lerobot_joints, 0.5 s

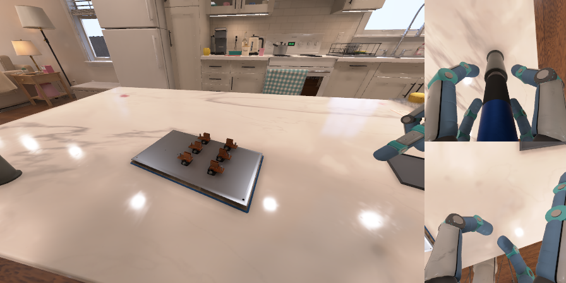R joints 41 67 -36 130 80 -101 -128, 350 -301 129, 0 0 -100, -98 -20 0, 14, tips 0 -14 112, 95 0 110, 0 14 111, -96 0 109. L joints 54 103 -66 110 -80 72 -136, 357 514 144, -1 -1 -100, -91 -41 2, 61, tips 0 38 123, 37 0 123, 0 -37 123, -38 0 123. Torso joints 410. Base. Camera 165 7 261, 83 7 -56, 8 -100 0
{"right_j1.pos": 41.0, "right_j2.pos": 67.1, "right_j3.pos": -36.2, "right_j4.pos": 129.5, "right_j5.pos": 79.7, "right_j6.pos": -100.8, "right_j7.pos": -128.3, "right_grip.pos": 11, "right_thumb_x.pos": 0.0, "right_thumb_y.pos": -13.7, "right_thumb_z.pos": 111.5, "right_index_x.pos": 94.9, "right_index_y.pos": 0.0, "right_index_z.pos": 109.8, "right_middle_x.pos": 0.0, "right_middle_y.pos": 13.6, "right_middle_z.pos": 111.0, "right_ring_x.pos": -96.0, "right_ring_y.pos": 0.0, "right_ring_z.pos": 108.8, "left_j1.pos": 53.9, "left_j2.pos": 103.4, "left_j3.pos": -66.3, "left_j4.pos": 109.7, "left_j5.pos": -79.9, "left_j6.pos": 71.5, "left_j7.pos": -136.4, "left_grip.pos": 49, "left_thumb_x.pos": 0.0, "left_thumb_y.pos": 37.7, "left_thumb_z.pos": 123.4, "left_index_x.pos": 37.2, "left_index_y.pos": 0.0, "left_index_z.pos": 122.7, "left_middle_x.pos": 0.0, "left_middle_y.pos": -36.9, "left_middle_z.pos": 122.8, "left_ring_x.pos": -37.6, "left_ring_y.pos": 0.0, "left_ring_z.pos": 123.4, "t1.pos": 410.4, "forward.pos": 0.0, "left.pos": 0.0, "turn_left.pos": 0.0}

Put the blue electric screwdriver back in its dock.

{"right_j1.pos": 41.0, "right_j2.pos": 67.1, "right_j3.pos": -36.1, "right_j4.pos": 129.5, "right_j5.pos": 79.7, "right_j6.pos": -100.8, "right_j7.pos": -128.3, "right_grip.pos": 11, "right_thumb_x.pos": 0.0, "right_thumb_y.pos": -13.6, "right_thumb_z.pos": 111.5, "right_index_x.pos": 97.0, "right_index_y.pos": 0.0, "right_index_z.pos": 107.7, "right_middle_x.pos": 0.0, "right_middle_y.pos": 12.8, "right_middle_z.pos": 110.5, "right_ring_x.pos": -96.4, "right_ring_y.pos": 0.0, "right_ring_z.pos": 108.7, "left_j1.pos": 57.4, "left_j2.pos": 106.2, "left_j3.pos": -62.4, "left_j4.pos": 109.5, "left_j5.pos": -75.8, "left_j6.pos": 78.5, "left_j7.pos": -137.7, "left_grip.pos": 49, "left_thumb_x.pos": 0.0, "left_thumb_y.pos": 37.7, "left_thumb_z.pos": 123.5, "left_index_x.pos": 37.9, "left_index_y.pos": 0.0, "left_index_z.pos": 122.5, "left_middle_x.pos": 0.0, "left_middle_y.pos": -37.5, "left_middle_z.pos": 122.7, "left_ring_x.pos": -37.1, "left_ring_y.pos": 0.0, "left_ring_z.pos": 122.6, "t1.pos": 410.4, "forward.pos": 0.0, "left.pos": 0.0, "turn_left.pos": 0.0}
